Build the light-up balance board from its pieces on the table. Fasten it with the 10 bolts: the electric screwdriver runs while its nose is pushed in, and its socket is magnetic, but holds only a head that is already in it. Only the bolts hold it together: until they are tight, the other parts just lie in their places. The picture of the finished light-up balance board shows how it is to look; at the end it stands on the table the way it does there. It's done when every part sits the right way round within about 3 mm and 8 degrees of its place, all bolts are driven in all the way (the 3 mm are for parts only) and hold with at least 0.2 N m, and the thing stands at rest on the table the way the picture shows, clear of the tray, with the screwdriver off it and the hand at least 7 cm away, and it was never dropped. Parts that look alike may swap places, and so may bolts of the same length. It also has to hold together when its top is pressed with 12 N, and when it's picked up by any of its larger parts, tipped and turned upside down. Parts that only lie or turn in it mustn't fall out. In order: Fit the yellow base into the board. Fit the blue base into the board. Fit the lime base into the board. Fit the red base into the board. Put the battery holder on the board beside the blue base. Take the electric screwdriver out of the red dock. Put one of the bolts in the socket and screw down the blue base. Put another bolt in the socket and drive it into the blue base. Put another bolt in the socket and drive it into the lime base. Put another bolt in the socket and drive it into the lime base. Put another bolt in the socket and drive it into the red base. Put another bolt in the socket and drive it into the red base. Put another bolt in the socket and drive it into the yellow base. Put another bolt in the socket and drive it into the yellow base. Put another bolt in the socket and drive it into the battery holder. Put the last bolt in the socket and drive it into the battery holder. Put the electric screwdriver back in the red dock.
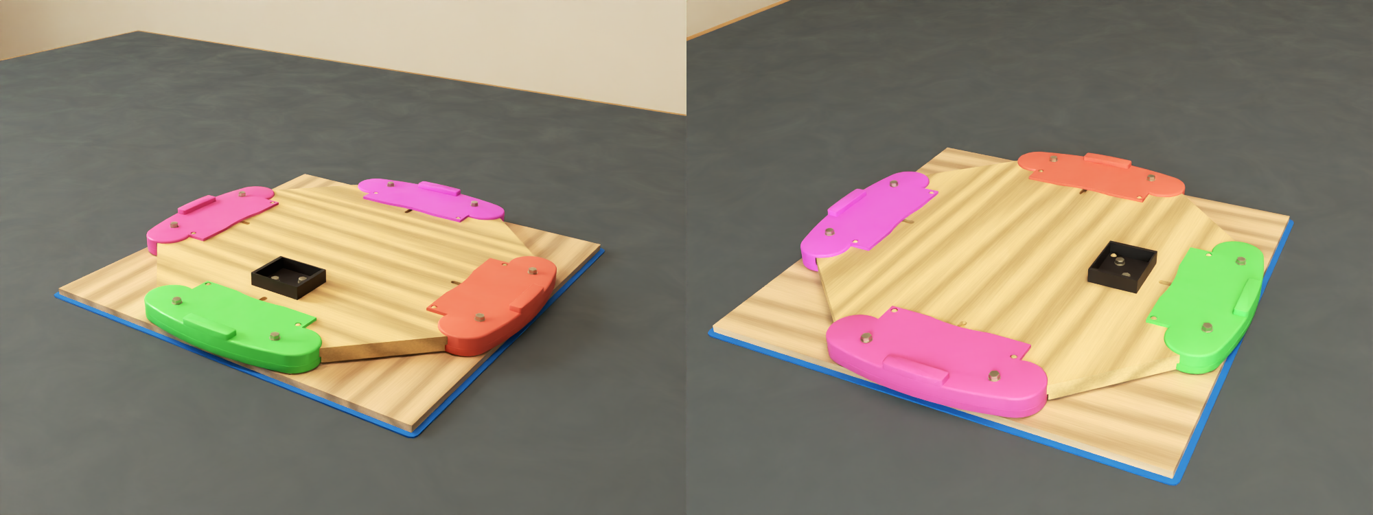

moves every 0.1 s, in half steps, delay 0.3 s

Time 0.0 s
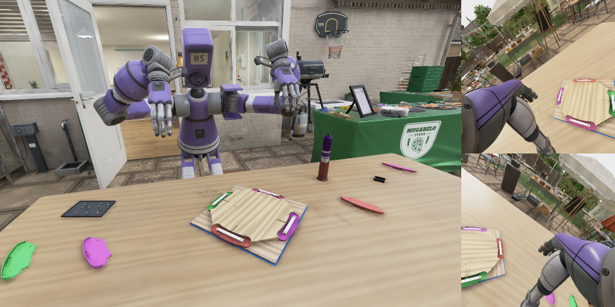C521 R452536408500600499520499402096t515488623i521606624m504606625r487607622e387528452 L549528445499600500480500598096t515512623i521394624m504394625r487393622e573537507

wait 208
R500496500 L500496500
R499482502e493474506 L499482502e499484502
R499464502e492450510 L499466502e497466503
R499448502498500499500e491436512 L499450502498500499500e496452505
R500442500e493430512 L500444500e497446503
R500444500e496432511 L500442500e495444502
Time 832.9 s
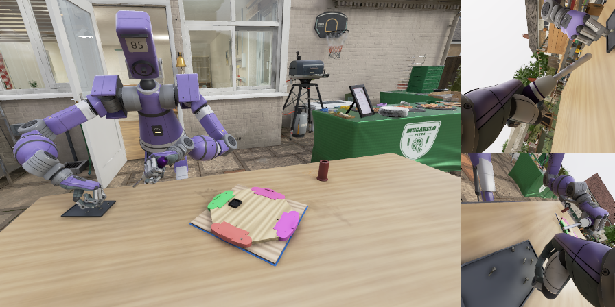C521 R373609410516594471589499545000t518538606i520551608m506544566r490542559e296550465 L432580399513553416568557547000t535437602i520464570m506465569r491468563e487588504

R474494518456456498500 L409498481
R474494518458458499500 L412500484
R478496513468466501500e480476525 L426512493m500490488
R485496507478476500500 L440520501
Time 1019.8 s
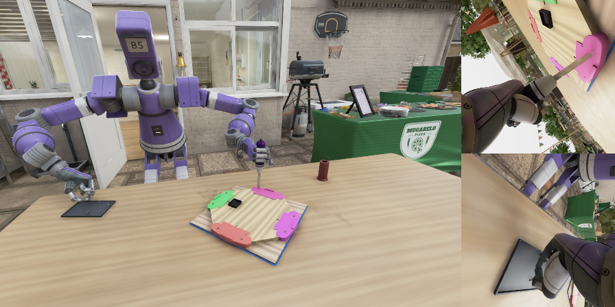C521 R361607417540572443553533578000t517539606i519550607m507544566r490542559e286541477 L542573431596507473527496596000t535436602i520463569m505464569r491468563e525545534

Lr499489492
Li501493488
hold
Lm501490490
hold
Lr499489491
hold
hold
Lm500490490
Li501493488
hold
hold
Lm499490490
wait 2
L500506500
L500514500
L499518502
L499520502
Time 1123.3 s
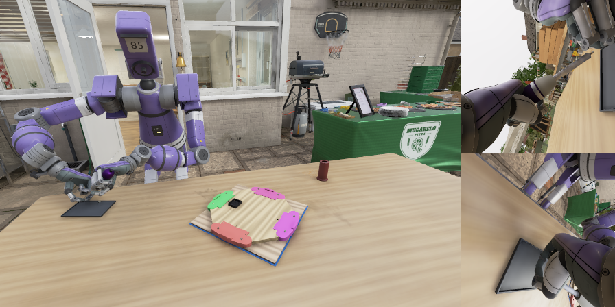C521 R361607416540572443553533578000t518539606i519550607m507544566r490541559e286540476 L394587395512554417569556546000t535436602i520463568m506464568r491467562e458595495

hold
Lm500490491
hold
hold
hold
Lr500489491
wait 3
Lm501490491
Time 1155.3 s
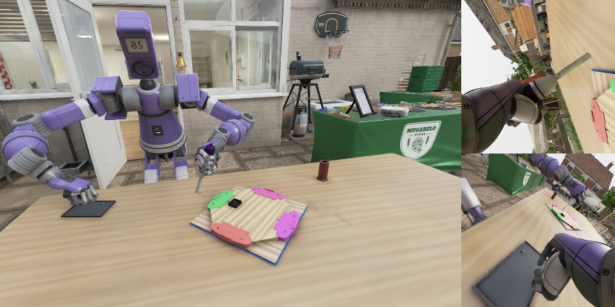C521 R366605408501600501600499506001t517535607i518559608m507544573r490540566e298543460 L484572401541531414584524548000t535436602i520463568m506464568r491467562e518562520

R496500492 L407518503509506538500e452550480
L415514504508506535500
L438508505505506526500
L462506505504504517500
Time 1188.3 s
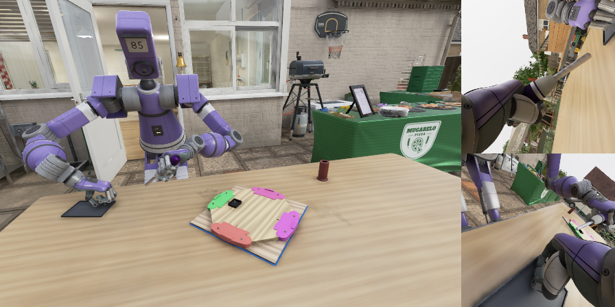C521 R377614422507600497592495538000t517538605i519553607m506544572r490540564e302556462 L448580402513553416569556546000t535436602i520463568m506464568r491467562e501581513

R500494500m500500497r500501498 Lm500490492
Rr500501498
Ri500497499m500500498
Rt500502499r500501499
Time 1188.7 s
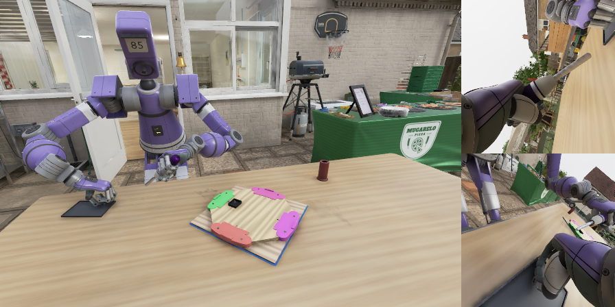C521 R377614422507600497592495538000t517538605i519552607m506544569r490540561e302555462 L448580402513553416569556546000t535436602i520463568m506464568r491467562e501581513

hold
Rt501503499i501497498
hold
hold
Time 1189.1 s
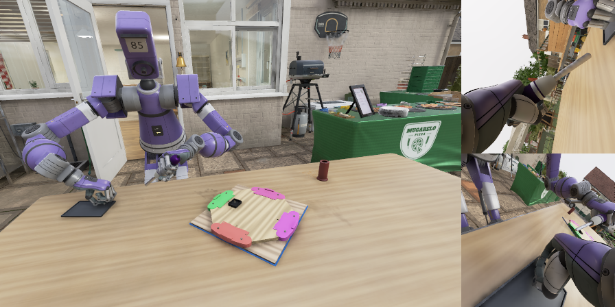C521 R377613422507600497592495538000t517539606i519552608m507544566r490541559e302555462 L448580402513553416569556546000t535436602i520463568m506464568r491467562e501581513

Rt500503499
hold
hold
L497498501
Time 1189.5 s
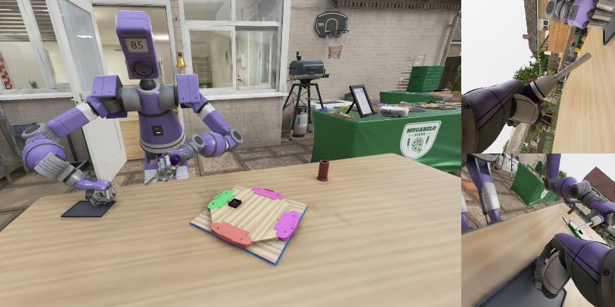C521 R377613422507600497592495538000t518539606i520552608m507544566r490542559e302555462 L448580402513553416569556546000t535436602i520463568m506464568r491467562e501581513

R500494500 L486498497i502493489
R498488499496496499500 L471498493
R491482496484488496500 L445498488
R482482496472478496500 L422498486m499490491
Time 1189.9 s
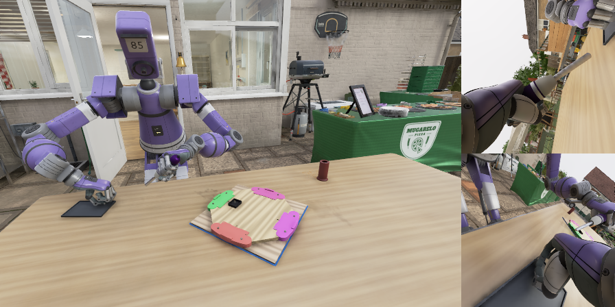C521 R377613422507600497592495538000t518539606i520552608m507544566r490542559e302555462 L447580402513553416569556546000t535436602i520463568m506464568r491467562e500582513

R474484495462468494500 L409496485i501493489
R471488493454462491500 L407500486
R469490493450458490500 L404500483
R468490494450458492500 L404498483502502501500
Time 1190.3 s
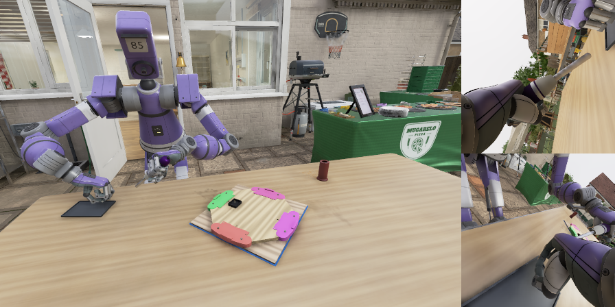C521 R375610421511598485587498549000t518539606i520552608m507544566r490542559e298553465 L435580400513553416569556546000t535436602i520463568m505464568r491467562e489588505

R469490493450460492500 L406498482
R471492493454462491500 L412502484m500490492
R475496493460466492500 L421510489
R478496492466472494500 L432518498i500493489e441512493
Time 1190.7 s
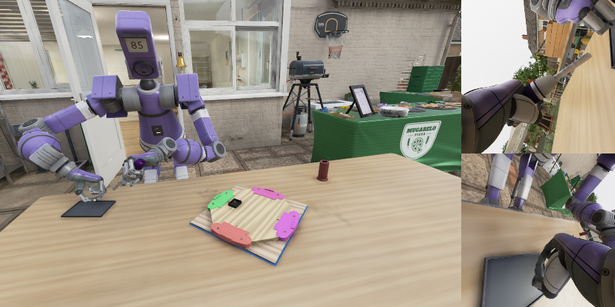C521 R370607418523589460572512568000t518539606i520552608m507544566r490542559e293550470 L418580396513553416569556546000t535436602i520463568m505464568r491467562e476592499

R487498495478484496500 L447526506
R494500498490492498500 L460526511
R498500499 L471522510501500503500
L482514508
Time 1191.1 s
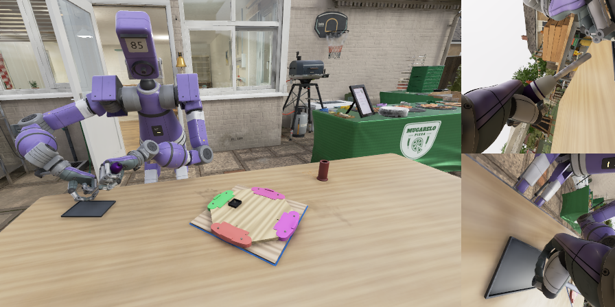C521 R364606416541571443554531578000t518539606i520552608m507544566r490542559e287546477 L400583394513553416569556546000t535436602i520463568m505464568r491467562e459595496

L492508504502500501500
L495502502
R499498502
L500498500m501490492
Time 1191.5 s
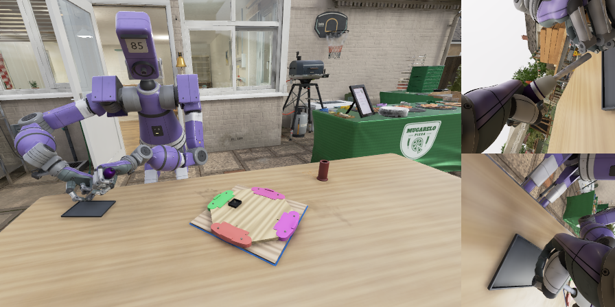C521 R364605416543569442553533578000t518539606i520552608m507544566r490542559e287546477 L394587395512553416569556546000t535436602i520463568m505464568r491467562e454597498

hold
L502500501i501493490
hold
hold
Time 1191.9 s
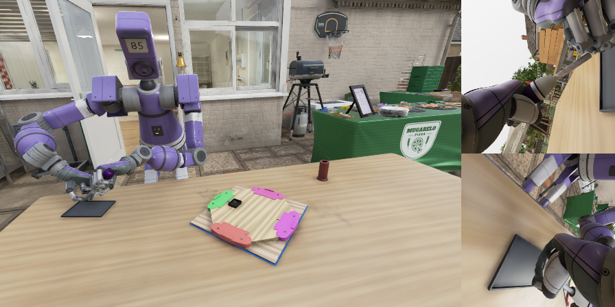C521 R364605416543569442553533578000t518539606i520552608m507544566r490542559e287546477 L394587395512554416569556546000t535436602i520463568m506464568r491467562e454597498

hold
hold
Lm500490492
hold
Lr500490491
Lm499490492
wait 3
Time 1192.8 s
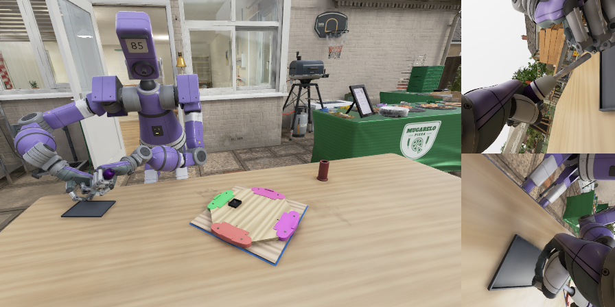C521 R364605416543569442553533578000t518539606i520552608m507544566r490542559e287546477 L394587395512554416569556546000t535436602i520463568m505464568r491467562e454597498

Rt501502499
Lr499489492
hold
hold
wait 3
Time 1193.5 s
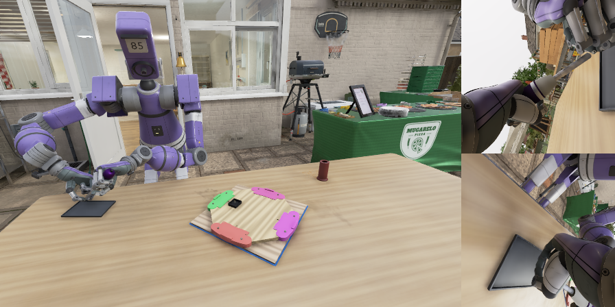C521 R364605416543569442553533578000t518539606i520552608m507544566r490542559e287546477 L394587395512554416569556546000t535436602i520463568m505464568r491467562e454597498

Lm500490491
hold
hold
hold
hold
Lr498490492
hold
hold
hold
Lm501490492
hold
Lr500489492
hold
Lm500490492
hold
hold
hold
hold
hold
Lm499490492
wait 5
R502498501 Lr499490491
R504494501
R506492500e500492496
R504492500
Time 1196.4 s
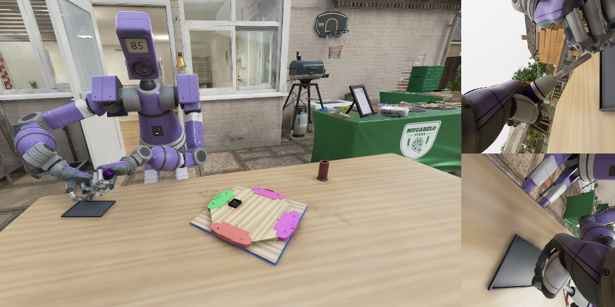C521 R364605416543569442553533578000t518539606i520552608m507544566r490542559e287546477 L394587395512554416569556546000t535436602i520463568m505464568r491467562e454597498

R503494499
R503496499
Rt500502499 Lm500490491
R503498499
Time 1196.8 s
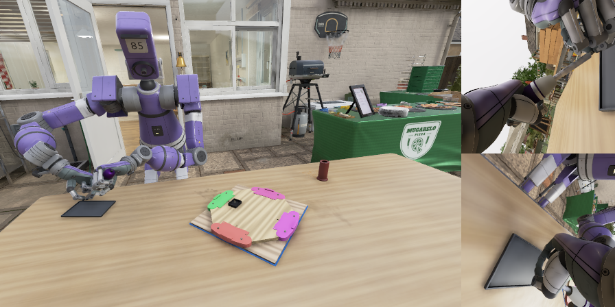C521 R365604416543569442553533578000t518539606i520552608m507544566r490542559e287545477 L394587395512554416569556546000t535436602i520463568m505464568r491467562e454597498

R503498499
R503498497
hold
R503498499 Lr499489492
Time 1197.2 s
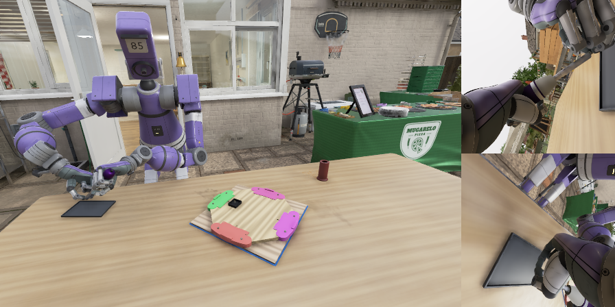C521 R365603416543570442553533578000t518539606i520552608m507544566r490542559e287545476 L394587395512554416569556546000t535436602i520463568m505464567r491467562e454597498

hold
R502496501501502503500 Lm501490492
R502498501503502503500
R502498501503502503500
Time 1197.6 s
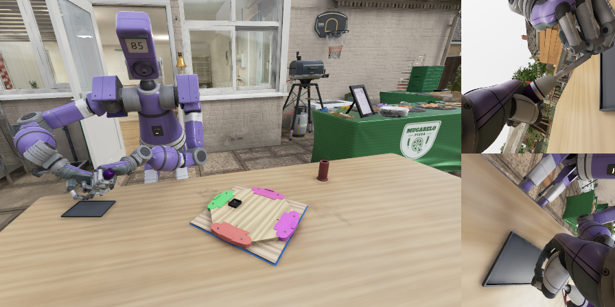C521 R366603415543569442553533578000t518539606i520552608m507544566r490542559e287545476 L394587395512554417569556546000t535436602i520463568m505464567r491467562e454597498

R502498501503500503500
R502498501501500503500i500496497 Li501493489m500490492
R500500500494506504500 L501500503507494498500
R502502501483516506500 L504502506517486496500
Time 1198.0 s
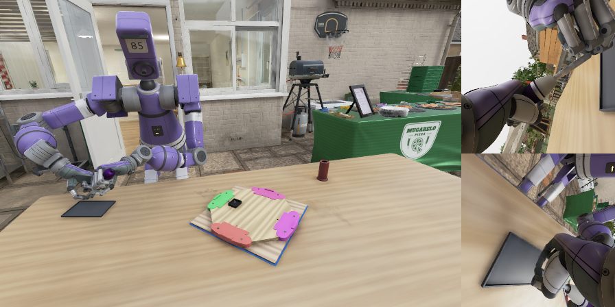C521 R366603415541571443553533578000t518539606i520552608m507544566r490542559e288545475 L394587395512554417569556546000t535436602i520463568m506464568r491467562e454597498

R501502503476522508500 L505504508524478492500
R501500503473524509500 L507504511527476491500e465490480
R502498501478518507500 L505502508524480492500m499490492
R502496501489510502500 L504500506
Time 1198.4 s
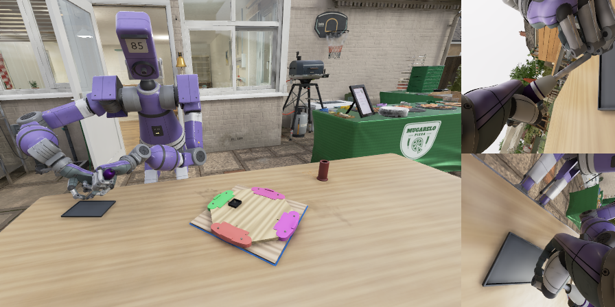C521 R366603415534568435557540572000t518539606i519552607m507544566r490542559e286543477 L395588396518559421567551554000t535436602i520463568m506464568r491467562e450597497

R502500501504498500500i501497498 L500500500499502502500e515496493
R500500500518484496500 L496498494483514504500
R499498497527476491500 L493494491474522507500e552502504
R497498497530472488500 L488494491471526510500
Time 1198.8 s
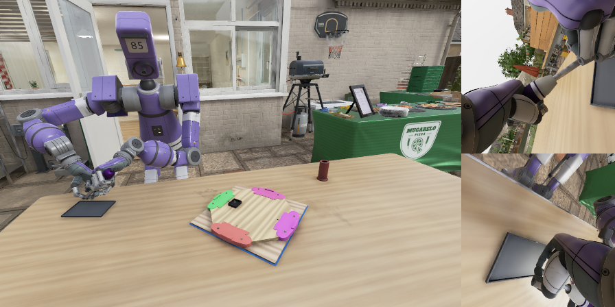C521 R366603415524561424563550560000t519539606i519552607m507544566r490542559e285542479 L396589398528567432562541566000t535436602i520463568m505464568r491467562e448595494

R499498497530472488500 L488490491471528510500
R499498497529472490500 L491490490469528510500m500490492
R499498497529472490500 L493488491469528510500
R499500497529472490500 L489488494471528510500
